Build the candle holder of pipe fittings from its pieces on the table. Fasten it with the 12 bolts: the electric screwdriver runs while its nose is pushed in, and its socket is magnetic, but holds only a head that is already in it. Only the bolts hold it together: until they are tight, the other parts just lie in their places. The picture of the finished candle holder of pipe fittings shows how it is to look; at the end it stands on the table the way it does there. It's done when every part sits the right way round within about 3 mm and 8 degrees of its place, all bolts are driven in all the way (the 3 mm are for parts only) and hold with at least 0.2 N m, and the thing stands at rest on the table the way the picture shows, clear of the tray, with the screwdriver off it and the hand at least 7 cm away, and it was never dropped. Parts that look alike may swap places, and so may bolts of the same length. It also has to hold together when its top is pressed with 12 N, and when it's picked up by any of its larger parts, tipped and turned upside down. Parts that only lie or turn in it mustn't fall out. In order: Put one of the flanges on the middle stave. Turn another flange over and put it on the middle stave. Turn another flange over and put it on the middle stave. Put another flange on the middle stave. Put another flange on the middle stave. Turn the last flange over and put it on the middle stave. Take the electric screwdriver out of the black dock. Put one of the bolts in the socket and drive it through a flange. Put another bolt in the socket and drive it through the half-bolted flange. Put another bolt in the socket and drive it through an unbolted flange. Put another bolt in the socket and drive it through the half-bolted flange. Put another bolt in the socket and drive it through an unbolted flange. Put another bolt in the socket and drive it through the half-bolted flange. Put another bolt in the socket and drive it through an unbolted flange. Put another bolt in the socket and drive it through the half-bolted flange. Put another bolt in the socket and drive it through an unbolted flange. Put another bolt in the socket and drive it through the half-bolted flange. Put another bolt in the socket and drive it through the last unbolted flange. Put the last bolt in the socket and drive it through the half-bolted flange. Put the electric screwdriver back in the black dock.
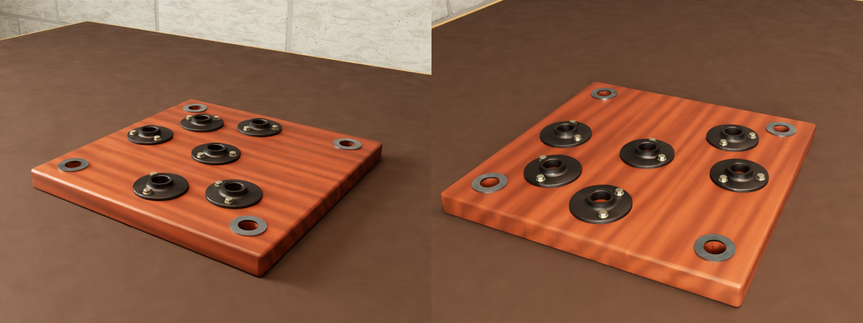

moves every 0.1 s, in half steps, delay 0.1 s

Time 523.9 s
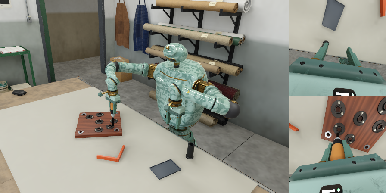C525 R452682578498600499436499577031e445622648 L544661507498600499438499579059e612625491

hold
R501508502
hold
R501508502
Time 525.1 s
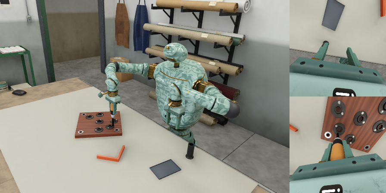C525 R452682578498600500436499577031e445623648 L544661507498600499438499579059e612625491

hold
hold
hold
hold
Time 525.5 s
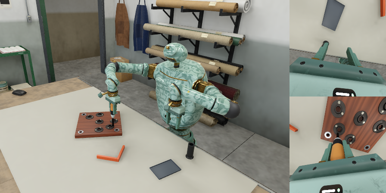C525 R452683578498600500436499577031e445623648 L544661507498600499438499579059e612625491

R501508502
hold
R501508502
R501510502
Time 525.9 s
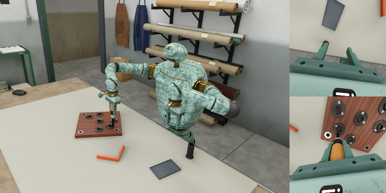C525 R452683578498600500436499577031e445623648 L544661507498600499438499579059e612625491

hold
R501508502
hold
R501508502
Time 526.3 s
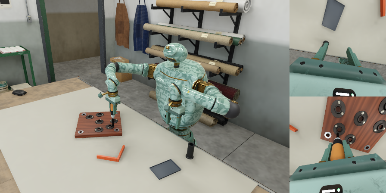C525 R452683578498600500436499577031e445623648 L544661507498600499438499579059e612625491

hold
R501510502
hold
hold
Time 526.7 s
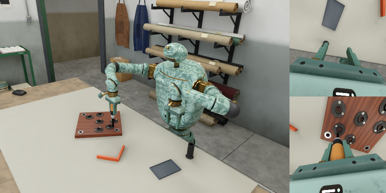C525 R452683578498600500436499577031e445623648 L544661507498600499438499579059e612625491

hold
hold
hold
hold
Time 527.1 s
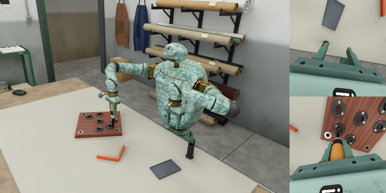C525 R452683578498600500436499577031e445623648 L544661507498600499438499579059e612625491

hold
Re503486501
hold
hold
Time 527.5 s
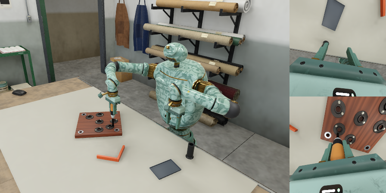C525 R452683578498600500436499577031e445622648 L544661507498600499438499579059e612625492

hold
R501510502
hold
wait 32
R502500503
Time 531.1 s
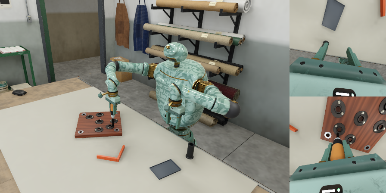C525 R452683578498600500436499577031e446621648 L544661507498600499438499579059e612625492

R504484502
R504466502
R504448502
R501440502
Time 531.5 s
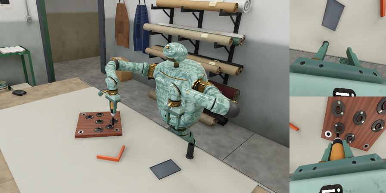C525 R452676578499600500436499577031e446617649 L544661507498600499438499579059e612625492

R500440500
R500450500
R500464500
R500478500
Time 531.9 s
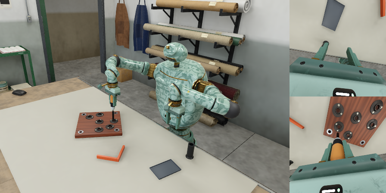C525 R452667578499600500436499577031e447612649 L544661507498600499438499579059e612625492

hold
hold
hold
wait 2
B499502500
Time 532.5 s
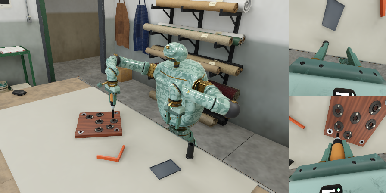C525 R452665578498600500436499577031e448610649 L544661507498600499438499579059e612625492

B498508500
B497514500
B496520500
B494527500
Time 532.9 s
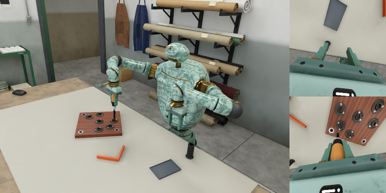C525 R456665575499600500436499577031e453610645 L549661504498600499438499579059e617625488

B493532500
R504496500 B492537500
B490542500
B489545499
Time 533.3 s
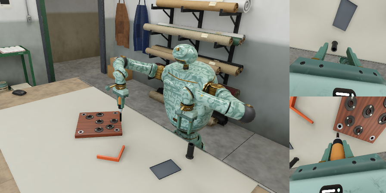C525 R470665565499600500436499577031e466610635 L562661494498600499438499579059e630625478

B489549499
B489552500
B488553500
B488554500
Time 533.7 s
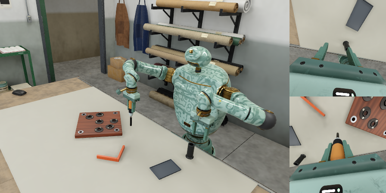C525 R489665551499600500436499577031e485610621 L581661480498600500438499579059e649625464

B488554500
B487555499
B488553500
B489551500
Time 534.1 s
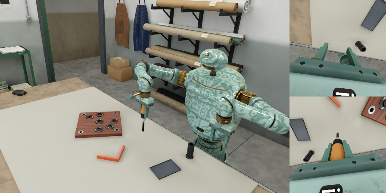C525 R506665538498600500436499577031e500610610 L598661467498600500439499579059e664625453

B489548500
B490544500
B491540500
B492536499
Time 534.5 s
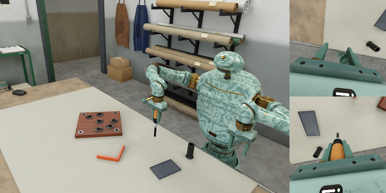C525 R525665524498600500436499577031e521610595 L617661453498600500438499579059e685625437

B493530499
B494524500
B496519500
B498513500
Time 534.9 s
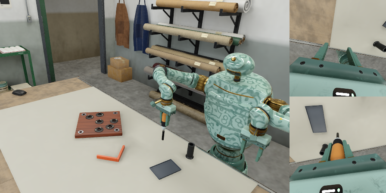C525 R533665518498600500436499577031e529610589 L625661447498600500439499579059e692625431

hold
hold
hold
hold
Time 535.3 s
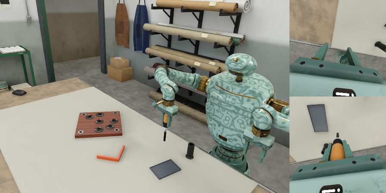C525 R535665517499600500436499577031e531610587 L627661445498600499439499579059e695625429

hold
hold
hold
hold
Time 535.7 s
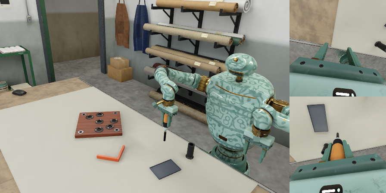C525 R535665516498600500436499577031e531610587 L627661445498600499439499579059e695625429

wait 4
R516496500500496500500
R536494495500488500500
R559492491500482500500
R581490488500476500500
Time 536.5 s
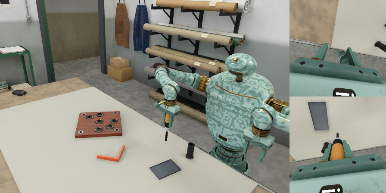C525 R540665516498600500432499573031e532609585 L627661445498600499439499579059e695625429

R591488486500472500500
R593488485502470499500
R592488488502470499500
R589488490502472499500
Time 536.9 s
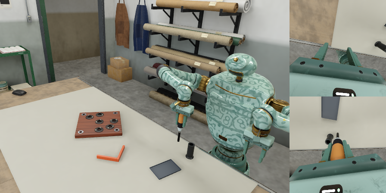C525 R560663512498600501418498557031e535605576 L627661445498600499439499579059e695625429

R571498495500478500500
R550512499500484500500
R525532499
R507546500499498498500
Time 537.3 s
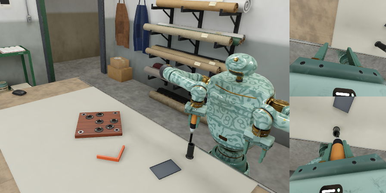C525 R573664511498600501410498543031e537606570 L627661445498600499439499579059e695625429

R498550501
R498546501
R503538501e493534492
R504530502
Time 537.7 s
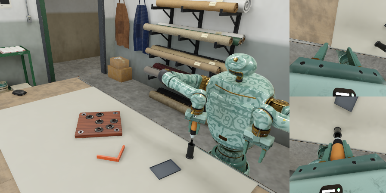C525 R573676511499600501410498543031e535614569 L627661445498600499439499579059e695625429

R501526502
R499522503
R502518503
R501512502
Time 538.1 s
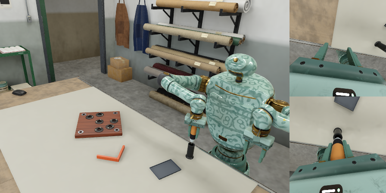C525 R574681511499600500410498543031e535617568 L627661445498600499439499579059e695625429

hold
hold
hold
hold
R500498500
